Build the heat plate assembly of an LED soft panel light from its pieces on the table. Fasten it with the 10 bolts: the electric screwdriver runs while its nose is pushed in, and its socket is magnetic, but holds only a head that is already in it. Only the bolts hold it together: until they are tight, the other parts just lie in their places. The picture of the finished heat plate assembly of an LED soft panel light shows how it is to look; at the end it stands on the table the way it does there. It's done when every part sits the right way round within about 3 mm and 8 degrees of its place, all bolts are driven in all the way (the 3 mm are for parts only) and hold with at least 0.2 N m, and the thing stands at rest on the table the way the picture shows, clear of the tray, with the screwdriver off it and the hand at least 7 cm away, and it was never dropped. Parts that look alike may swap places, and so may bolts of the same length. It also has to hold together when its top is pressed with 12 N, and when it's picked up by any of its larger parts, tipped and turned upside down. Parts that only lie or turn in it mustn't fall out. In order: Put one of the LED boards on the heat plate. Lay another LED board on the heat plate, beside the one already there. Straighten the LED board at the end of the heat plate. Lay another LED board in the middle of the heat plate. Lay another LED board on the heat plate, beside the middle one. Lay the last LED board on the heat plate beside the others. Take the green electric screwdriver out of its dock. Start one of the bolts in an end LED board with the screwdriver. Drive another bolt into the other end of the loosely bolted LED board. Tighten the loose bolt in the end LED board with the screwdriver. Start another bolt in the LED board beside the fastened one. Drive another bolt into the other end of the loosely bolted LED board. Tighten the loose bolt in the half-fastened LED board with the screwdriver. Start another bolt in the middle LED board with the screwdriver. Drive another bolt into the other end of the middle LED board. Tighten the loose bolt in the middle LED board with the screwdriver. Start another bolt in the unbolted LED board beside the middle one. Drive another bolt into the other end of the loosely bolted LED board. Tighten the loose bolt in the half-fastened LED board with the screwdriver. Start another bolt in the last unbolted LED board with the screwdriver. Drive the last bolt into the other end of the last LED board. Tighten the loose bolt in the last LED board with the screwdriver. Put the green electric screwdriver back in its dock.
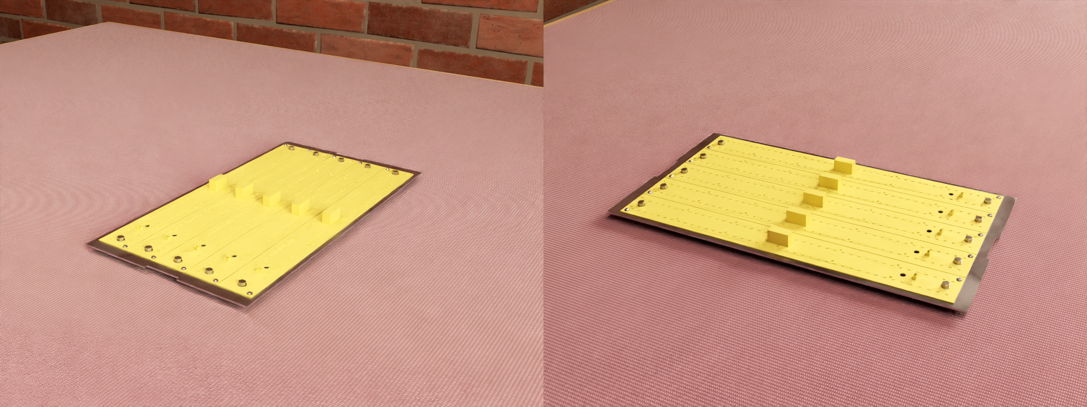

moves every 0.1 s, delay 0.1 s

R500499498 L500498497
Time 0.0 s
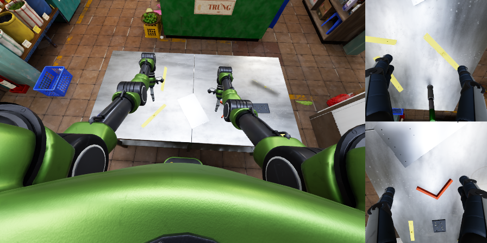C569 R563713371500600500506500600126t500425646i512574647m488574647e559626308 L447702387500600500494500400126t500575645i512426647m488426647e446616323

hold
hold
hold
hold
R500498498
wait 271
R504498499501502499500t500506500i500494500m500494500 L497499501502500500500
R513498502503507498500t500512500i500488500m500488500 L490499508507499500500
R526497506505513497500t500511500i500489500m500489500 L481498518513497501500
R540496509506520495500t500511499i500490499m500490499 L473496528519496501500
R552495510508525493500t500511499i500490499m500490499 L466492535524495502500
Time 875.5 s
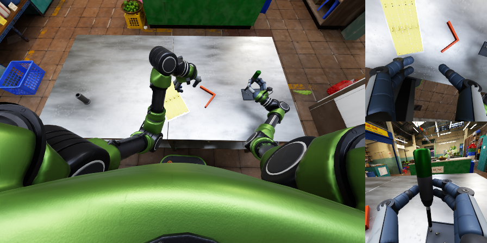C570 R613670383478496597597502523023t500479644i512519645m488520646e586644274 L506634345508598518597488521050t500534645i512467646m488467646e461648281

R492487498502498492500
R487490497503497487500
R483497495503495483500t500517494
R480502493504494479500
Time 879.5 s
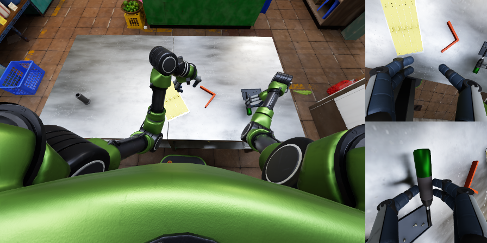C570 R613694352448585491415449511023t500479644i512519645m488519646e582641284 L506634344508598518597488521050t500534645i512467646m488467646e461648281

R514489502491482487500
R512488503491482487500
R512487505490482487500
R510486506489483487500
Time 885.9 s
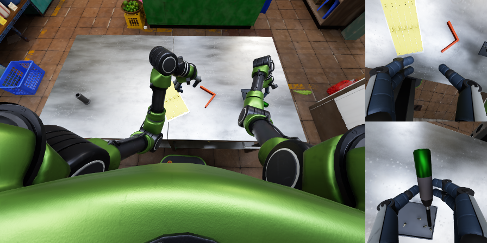C570 R625684357504584446406485469023t500479644i512519645m488519646e577632300 L506634344508598518597488521050t500534645i512467646m488467646e461648281

R500487511494483486500
R499487512493482485500
R497487513493482485500
R496487513493482485500
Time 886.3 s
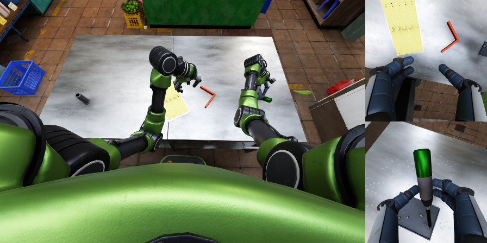C570 R626680361528577443412497452023t500479644i512519645m488519646e572633301 L506634344508598518597488521050t500534645i512467646m488467646e461648281

R495488513493482485500
R494489512493481486500
R494490512493481486500
R493491511494481485500
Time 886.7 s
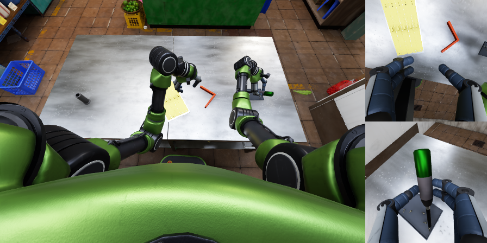C570 R625676366553565446425506434023t500479644i512519645m488519646e567634300 L506634344508598518597488521050t500534645i512467646m488467646e461648281

R492491512494482485500
R491493512493482485500
R491492513493482485500
R490493513493482485500
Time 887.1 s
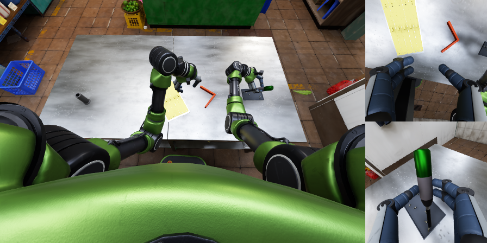C570 R624674370571553454440511421023t500479644i512519645m488519646e562638296 L506634344508598518597488521050t500534645i512467646m488467646e461648281

R489492513494481485500
R488493511493481486500
R488493510493481485500
R487494510493482485500
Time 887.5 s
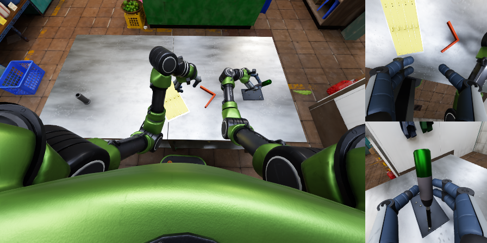C570 R620671376589533470464513407023t500479644i512519645m488519646e559641291 L506634344508598518597488521050t500534645i512467646m488467646e461648281

R486496510494482485500
R486496509494482485500
R485497508493482486500
R485497507493482486500
